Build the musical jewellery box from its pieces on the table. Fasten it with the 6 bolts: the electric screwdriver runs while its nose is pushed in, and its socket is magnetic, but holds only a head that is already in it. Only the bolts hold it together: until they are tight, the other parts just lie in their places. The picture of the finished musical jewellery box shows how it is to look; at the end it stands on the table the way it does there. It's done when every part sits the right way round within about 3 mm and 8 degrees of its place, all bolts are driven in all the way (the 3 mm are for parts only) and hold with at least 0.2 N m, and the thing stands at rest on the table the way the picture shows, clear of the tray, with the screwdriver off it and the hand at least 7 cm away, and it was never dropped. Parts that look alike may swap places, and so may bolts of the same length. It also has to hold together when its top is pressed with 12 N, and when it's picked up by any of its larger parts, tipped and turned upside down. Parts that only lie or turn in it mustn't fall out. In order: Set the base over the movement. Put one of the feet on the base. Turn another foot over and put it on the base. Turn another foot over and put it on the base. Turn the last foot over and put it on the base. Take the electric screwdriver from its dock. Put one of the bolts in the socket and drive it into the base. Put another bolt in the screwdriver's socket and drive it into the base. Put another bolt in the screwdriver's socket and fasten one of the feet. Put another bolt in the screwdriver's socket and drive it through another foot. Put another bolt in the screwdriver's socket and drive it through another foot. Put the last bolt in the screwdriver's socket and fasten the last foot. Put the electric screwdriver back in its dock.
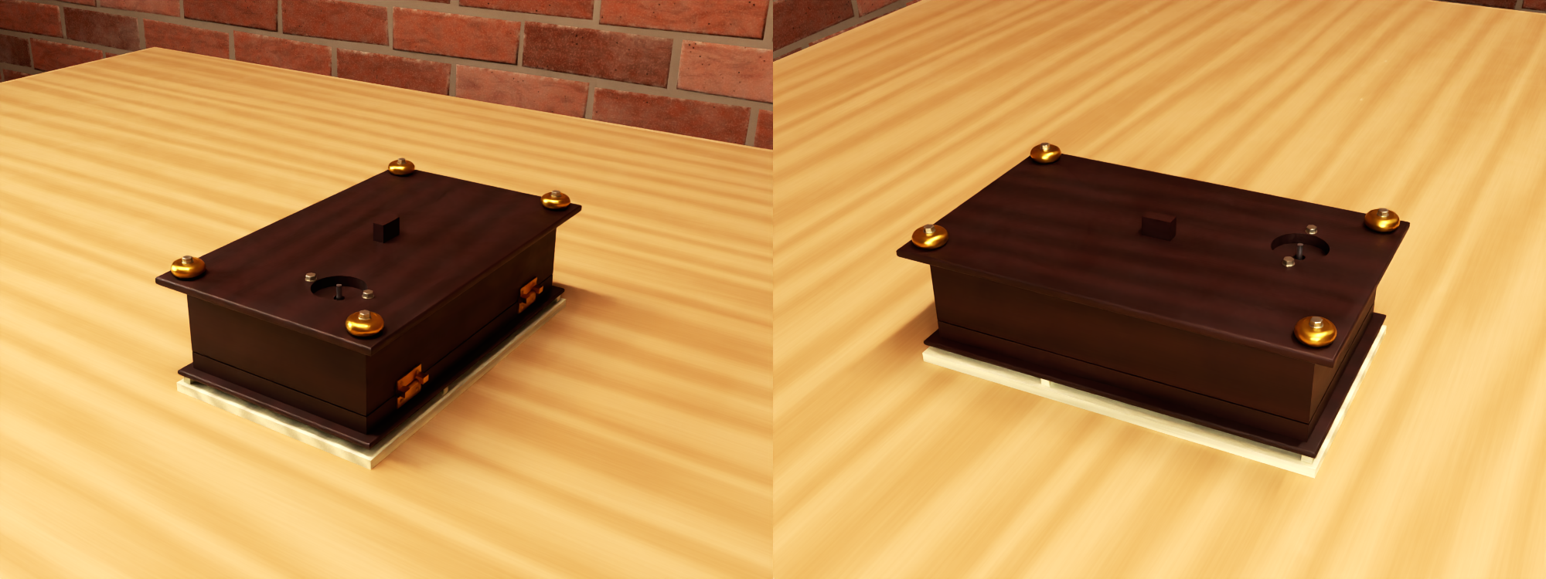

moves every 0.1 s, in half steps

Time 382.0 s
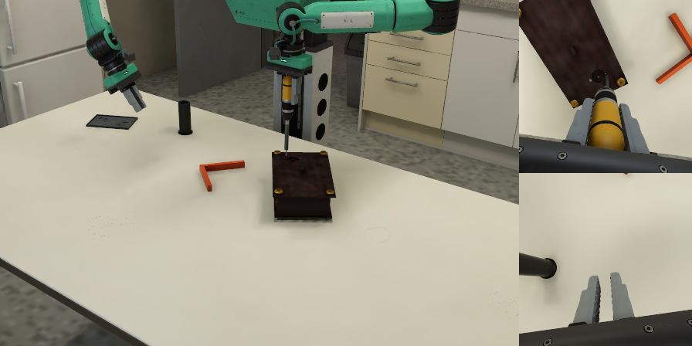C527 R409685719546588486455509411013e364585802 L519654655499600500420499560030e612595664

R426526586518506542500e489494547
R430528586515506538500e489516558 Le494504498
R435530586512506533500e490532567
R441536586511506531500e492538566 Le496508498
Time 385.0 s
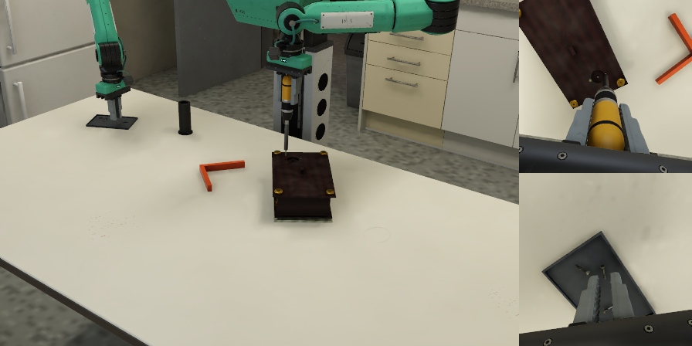C527 R382709759500600500445500416013e362598830 L518654655499600500420500560030e612596664

hold
hold
hold
hold
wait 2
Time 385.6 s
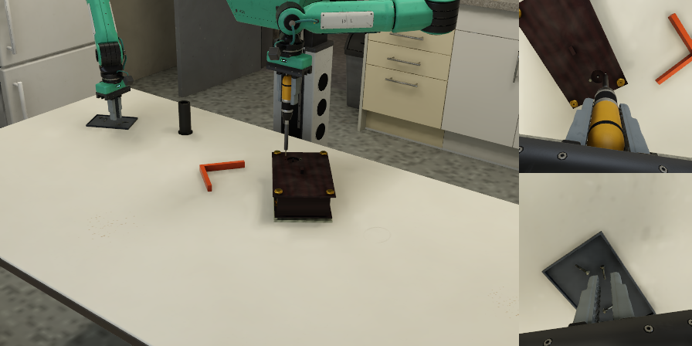C527 R382709759500600500445500416013e362598830 L518654655499600500420500560030e612596664

hold
hold
hold
hold
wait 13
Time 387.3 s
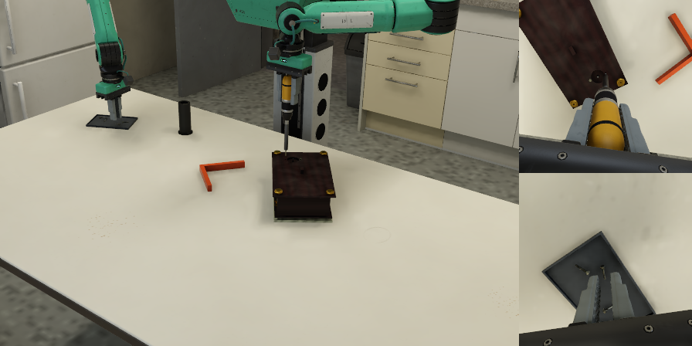C527 R382709759500600500445500416013e362598830 L518654655499600500420500560030e612596664

hold
hold
hold
hold
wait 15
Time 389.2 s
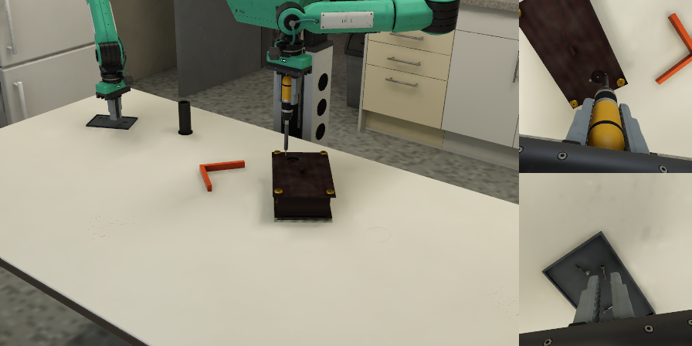C527 R382709759500600500445500416013e362598830 L518654655499600500420500560030e612596664

hold
hold
hold
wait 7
R501504503 L501498503
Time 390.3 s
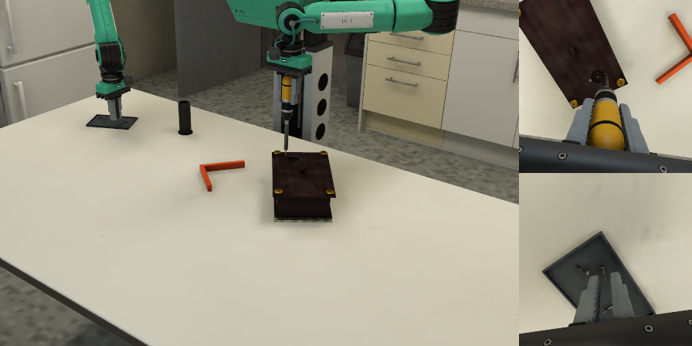C527 R382709759500600500445500416013e362598830 L518654655499600500420500560030e612596664

R498514504500502500500 L501502503
R496520505 L501506503
R497518503 L501506503
R499514502 L501504503
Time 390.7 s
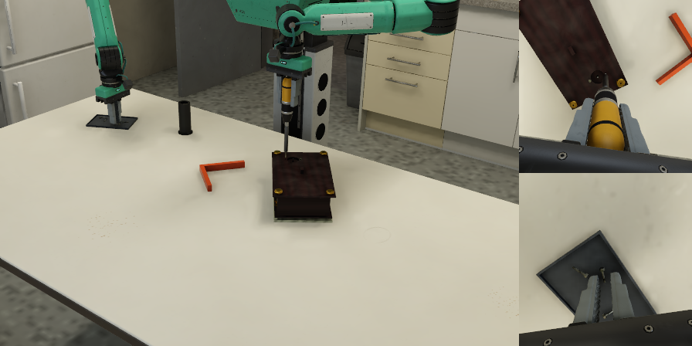C527 R381712759500600500444501417013e362600829 L518656655499600500420499560030e612596664

R502512501 L499502502
R502508501 L499502502
L502502501
L502504501
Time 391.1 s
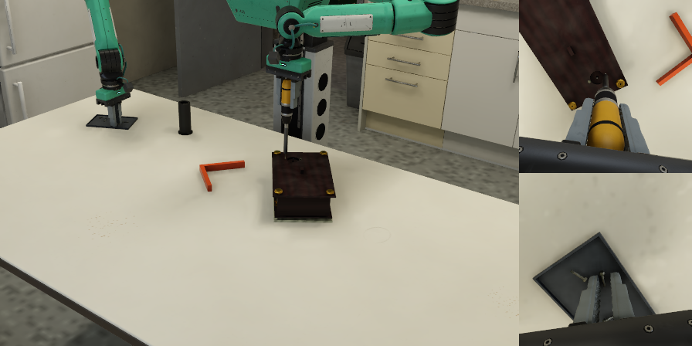C527 R381715759500600500444500417013e362601829 L518657655499600500420499560030e611597664

L500506500
L500506500
hold
hold
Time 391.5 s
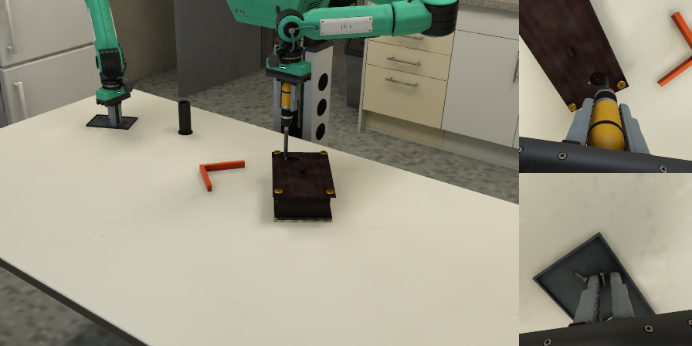C527 R381715759500600500444500417013e362601829 L518659655500600500420499560030e611597664

R501500503500500500486 L501496503497500501500
hold
hold
hold
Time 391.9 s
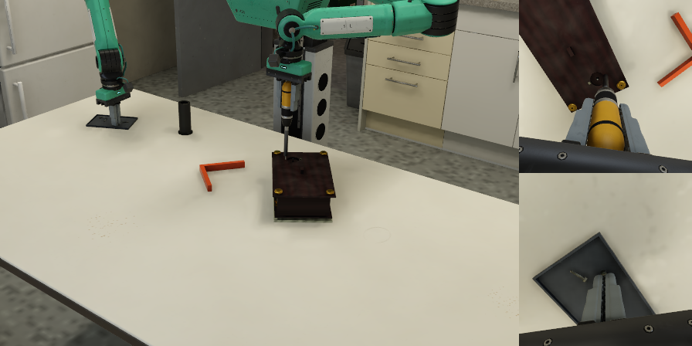C527 R381715759500600500444500417001e362601829 L518659655499600500420500560030e611597665

hold
hold
hold
hold
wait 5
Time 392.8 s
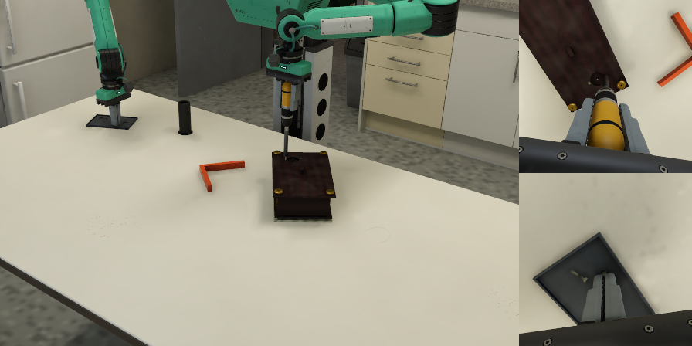C527 R381715759500600500444500417001e362601829 L518659655499600500420500560030e611597665

hold
hold
hold
hold
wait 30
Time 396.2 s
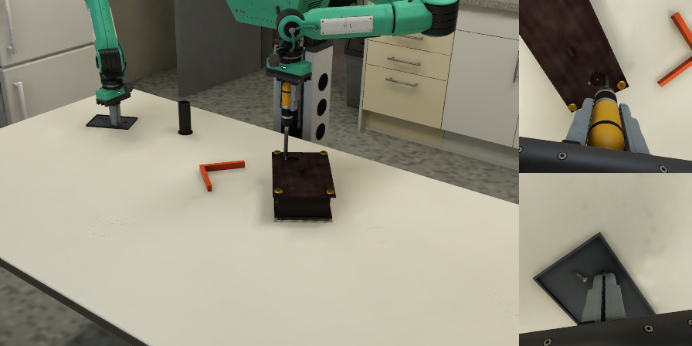C527 R381715759500600500444500417001e362601829 L518659655499600500420500560030e611597664

hold
hold
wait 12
R499490502
R499472502499500497500 L500498504
